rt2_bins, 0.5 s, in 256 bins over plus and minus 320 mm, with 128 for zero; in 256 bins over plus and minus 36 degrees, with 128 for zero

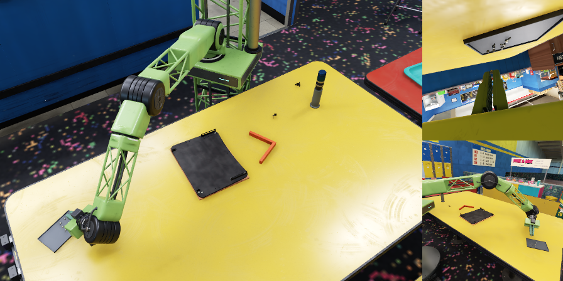R 1083 -85 821, -16 -88 -45, 98 -18 0, 5. Base. Camera 1485 717 1971, -60 -31 -73, -42 90 -3

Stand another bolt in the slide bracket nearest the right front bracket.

0 128 128 136 128 128 128 255 128 128 128
